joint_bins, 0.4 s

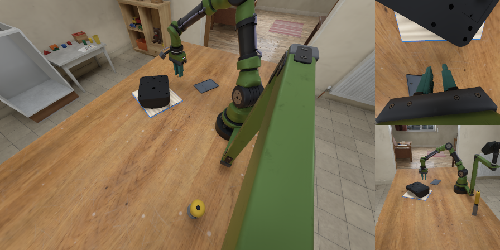R joints 45 31 34 98 -41 68 83, 407 -149 104, -2 -2 -100, 97 -25 -2, 25. Camera 16 436 537, 29 -51 -81, -87 -49 0

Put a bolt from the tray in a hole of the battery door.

132 119 114 144 142 113 174 59
